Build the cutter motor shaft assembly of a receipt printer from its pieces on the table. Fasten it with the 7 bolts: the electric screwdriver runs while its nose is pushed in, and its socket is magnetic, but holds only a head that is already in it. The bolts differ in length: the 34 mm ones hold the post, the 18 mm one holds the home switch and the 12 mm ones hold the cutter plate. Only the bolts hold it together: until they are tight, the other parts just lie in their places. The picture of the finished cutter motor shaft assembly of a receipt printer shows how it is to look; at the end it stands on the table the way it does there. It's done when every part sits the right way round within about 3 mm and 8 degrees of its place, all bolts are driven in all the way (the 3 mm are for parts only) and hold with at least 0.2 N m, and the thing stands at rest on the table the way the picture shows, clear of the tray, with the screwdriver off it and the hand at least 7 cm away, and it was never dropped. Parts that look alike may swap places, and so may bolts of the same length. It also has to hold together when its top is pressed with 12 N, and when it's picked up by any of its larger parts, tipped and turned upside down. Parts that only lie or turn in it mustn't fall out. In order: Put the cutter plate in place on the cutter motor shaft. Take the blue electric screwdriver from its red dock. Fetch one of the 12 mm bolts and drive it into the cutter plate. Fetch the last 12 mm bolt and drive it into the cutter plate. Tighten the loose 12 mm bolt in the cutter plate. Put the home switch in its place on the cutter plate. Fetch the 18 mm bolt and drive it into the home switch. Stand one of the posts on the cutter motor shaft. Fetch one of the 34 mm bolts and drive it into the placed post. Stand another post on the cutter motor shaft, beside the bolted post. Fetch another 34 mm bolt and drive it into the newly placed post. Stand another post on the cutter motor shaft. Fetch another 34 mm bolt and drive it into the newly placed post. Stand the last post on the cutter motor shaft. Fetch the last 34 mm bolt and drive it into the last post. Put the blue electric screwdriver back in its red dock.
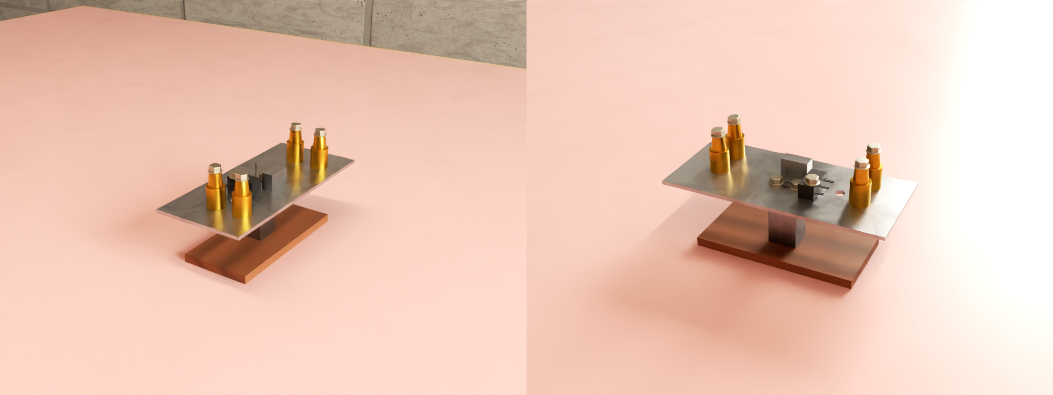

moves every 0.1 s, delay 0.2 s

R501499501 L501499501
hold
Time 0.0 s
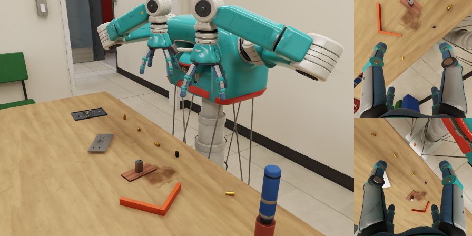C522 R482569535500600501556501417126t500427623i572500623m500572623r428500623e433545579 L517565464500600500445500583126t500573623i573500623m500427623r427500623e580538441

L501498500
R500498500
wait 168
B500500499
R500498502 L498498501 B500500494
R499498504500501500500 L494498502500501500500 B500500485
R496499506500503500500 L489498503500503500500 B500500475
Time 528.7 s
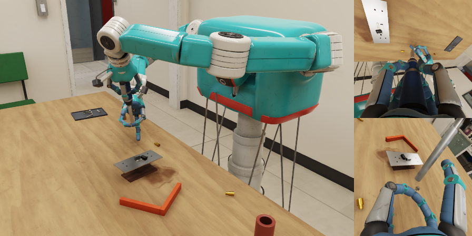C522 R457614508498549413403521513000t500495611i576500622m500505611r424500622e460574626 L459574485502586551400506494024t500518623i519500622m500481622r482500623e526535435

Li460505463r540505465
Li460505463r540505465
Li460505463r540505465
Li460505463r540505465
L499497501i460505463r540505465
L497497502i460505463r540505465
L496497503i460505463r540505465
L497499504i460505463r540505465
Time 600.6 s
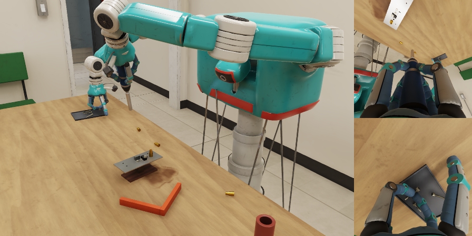C522 R406634602501600500419501442000t500495610i584500617m500505610r415500617e460542635 L458561479501586551416529453023t500517623i519500622m500481622r482500623e527526434

Li460502466m499539467r541502463
Li460502466m499539467r541502463
Rm500495497 Li460502466m499539467r541502463
Li460502466m499539467r541502463
Li460502466m499539467r541502463
Rt500503499 Li460502466m499539467r541502463
Li460502466m499539467r541502463
Rt500503498 Li460502466m499539467r541502463
Li460502466m499539467r541502463
Rm500494496 Li460502466m499539467r541502463
Rt500503498 Li460502466m499539467r541502463
R501495500 Li460502466m499539467r541502463
R501487500 Li460502466m499539467r541502463
R501475499 Li460502466m499539467r541502463
R502463497499501500500 Li460502466m499539467r541502463
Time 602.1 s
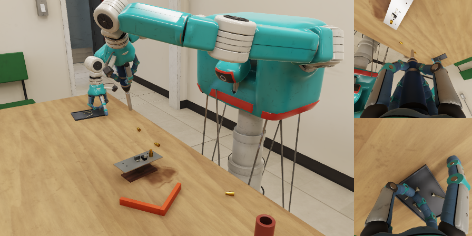C522 R406634602501600500419501442000t500495611i584500617m500505611r415500617e460542635 L458561479501586551416529453023t500517623i519500622m500481622r482500623e527526434

R505456491497503500500 Li460502466m499539467r541502463
R511460482493505500500 Li460502466m499539467r541502463
R516469474491507500500 Li460502466m499539467r541502463
R518481470489509499500 Li460502465m499539467r541502462
R518491469489509499500 Li460502465m499539467r541502462
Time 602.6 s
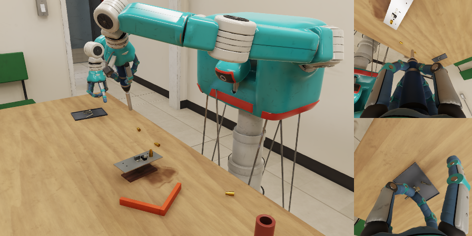C522 R409616598501600494416498445000t500495611i584500617m500505611r415500617e463533639 L458561479501586551416529453023t500517623i519500622m500481622r482500623e527526434

R518495469489509499500 Li460502466m499539467r541502462
R519497470489509498500 Li460502466m499539467r541502462
R520498471489509498500 Li460502466m499539467r541502462
R520499470488509497500 Li460502465m499539467r541502462
R520499470488509497500 Li460502465m499539467r541502462
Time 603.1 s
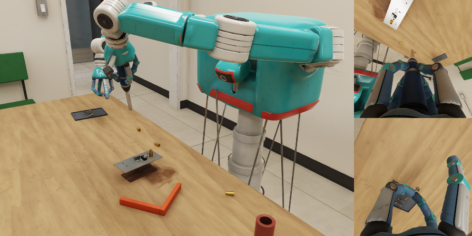C522 R418611580500597475408490461000t500495611i584500617m500505611r415500617e466530641 L458561479501586551416529453023t500517623i519500622m500481622r482500623e527526434

R519499470489508497500 Li460502465m499539467r541502462
R520498469489508497500e498501497 Li460502466m499539467r541502462
R520498469489508496500 Li460502466m499539467r541502462
R520498469489508496500m500494495 Li460502465m499539467r541502462
R520499469489508496500 Li460502465m499539467r541502462
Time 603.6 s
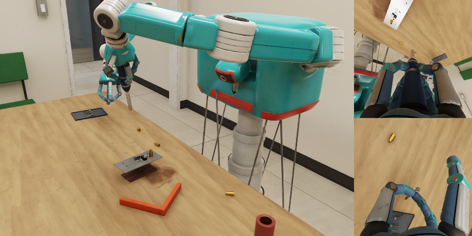C522 R429611563499589455403489480000t500495611i584500617m500505611r415500617e466530641 L458561480501586551416528453023t500517623i519500622m500481622r482500623e527527434

R520500470489507495500 Li460502465m499539467r541502462
R520500470488507495500 Li460502466m499539467r541502462
R520499470489507495500 Li460502466m499539467r541502462
R520498471489507495500 Li460502465m499539467r541502462
R519498470488507494500 Li460502465m499539467r541502462
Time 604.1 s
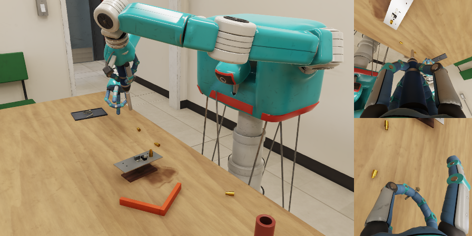C522 R439612545499578438400495496000t500496611i584500617m500505611r415500617e463535638 L458561479501586551416528453023t500517623i519500622m500481622r482500623e527527434

R518499470489506493500 Li460502465m499539467r541502462
R519499470489506493500 Li460502465m499539467r541502462
R520498469489506494500 Li460503465m499539467r541502462
R519498470489506493500 Li460503465m499539467r541502462
R516500470489505493500 Li460503465m499539467r541502462
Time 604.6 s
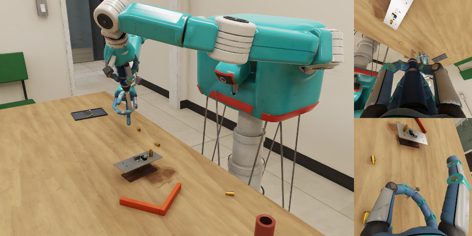C522 R449612528499564423401507508000t500496611i584500617m500505611r415500617e459545634 L458561479501586551416529453023t500517623i519500622m500481622r482500623e527527434

R512502471491504495500 Li460503465m499539467r541502462
R508504473494503497500 Li460503465m499539467r541502462
R505505481 Li460503465m499539467r541502462
R503504488 Li460503465m499539467r541502462
R501501495500500500500 Li460503465m499539467r541502462
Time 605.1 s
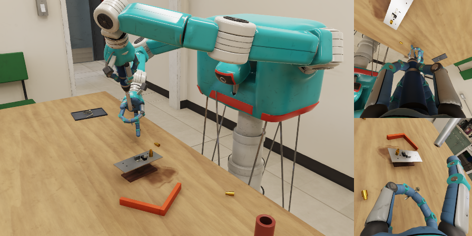C522 R456613512498550414403520514000t500496611i584500617m500505611r415500617e460569628 L458561479501586551416528453023t500517623i519500622m500481622r482500623e527527434

Li460503465m499539467r541502462
Li460503465m499539467r541502462
Li460503465m499539467r541502462
Li460503465m499539467r541502462
Li460503465m499539467r541502462
Li460503465m499539467r541502462
Li460503466m499539467r541502462
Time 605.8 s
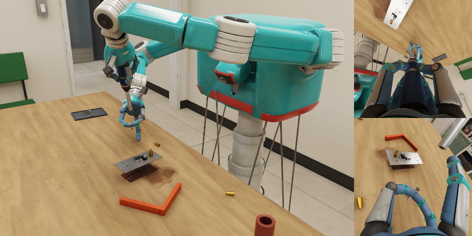C522 R457614508498550413403520514000t500496611i584500617m500505611r415500617e460572625 L458561479501586551416528453023t500517623i519500622m500481622r482500623e527527434

Li460503466m499539467r541502462
Li460503465m499539467r541502462
Li460503465m499539467r541502462
Li460503465m499539467r541502462
Li460503466m499539467r541502462
Li460503466m499539467r541502462
Li460503465m499539467r541502462
Li460503465m499539467r541502462
Li460503465m499539467r541502462
Li460503466m499539467r541502462
Li460503466m499539467r541502462
Li460503465m499539467r541502462
Li460503465m499539467r541502462
Li460503465m499539467r541502462
Li460503466m499539467r541502462
Li460503466m499539467r541502462
